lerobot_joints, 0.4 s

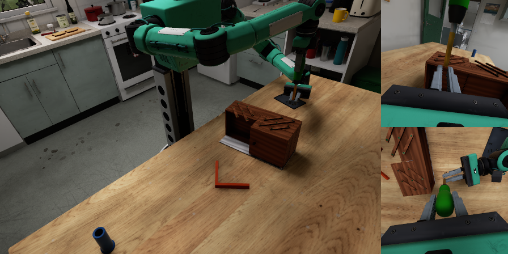R joints 95 0 -84 74 -87 97 -118, 590 124 1115, 0 0 -100, -21 98 0, 34. L joints 21 43 -37 99 133 -38 -87, 589 132 950, 34 -94 -2, -94 -34 0, 11. Torso joints 678. Base. Camera 1002 -740 1544, -63 47 -61, 65 75 -10
{"right_j1.pos": 95.1, "right_j2.pos": -0.5, "right_j3.pos": -83.5, "right_j4.pos": 73.7, "right_j5.pos": -86.9, "right_j6.pos": 97.4, "right_j7.pos": -117.6, "right_grip.pos": 31, "left_j1.pos": 21.2, "left_j2.pos": 42.8, "left_j3.pos": -36.6, "left_j4.pos": 98.9, "left_j5.pos": 133.4, "left_j6.pos": -37.6, "left_j7.pos": -86.9, "left_grip.pos": 10, "t1.pos": 678.2, "forward.pos": 0.0, "left.pos": 0.0, "turn_left.pos": 0.0}

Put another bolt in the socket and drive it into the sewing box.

{"right_j1.pos": 95.6, "right_j2.pos": -0.6, "right_j3.pos": -83.1, "right_j4.pos": 73.5, "right_j5.pos": -86.5, "right_j6.pos": 97.9, "right_j7.pos": -117.6, "right_grip.pos": 0, "left_j1.pos": 20.4, "left_j2.pos": 43.6, "left_j3.pos": -35.7, "left_j4.pos": 99.2, "left_j5.pos": 133.7, "left_j6.pos": -38.2, "left_j7.pos": -87.3, "left_grip.pos": 10, "t1.pos": 678.4, "forward.pos": 0.0, "left.pos": 0.0, "turn_left.pos": 0.0}
